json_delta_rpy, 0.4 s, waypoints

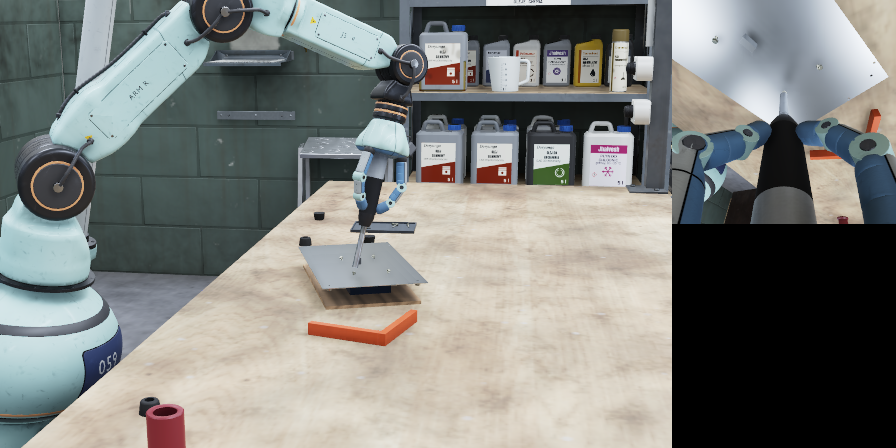R 438 238 923, -19 -25 -95, 58 -81 9, 24, tips 0 -20 146, 16 10 146, -18 11 146. Base. Camera 684 -1395 1244, -18 96 -21, 98 18 -1

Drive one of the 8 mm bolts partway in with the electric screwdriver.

{"arm": {"position": {"x": -0.4, "y": -1.1, "z": -6.6}, "rotation": {"roll": 0.1, "pitch": 0.1, "yaw": 0.1}, "grip": 0.06, "thumb": {"thumb_x": -1.0, "thumb_y": 27.0, "thumb_z": -15.9}, "index": {"index_x": -32.0, "index_y": -19.0, "index_z": -27.0}, "middle": {"middle_x": 34.9, "middle_y": -22.1, "middle_z": -29.0}}, "base": {"forward": 0.0, "left": -0.5, "turn_left": 0.0}}
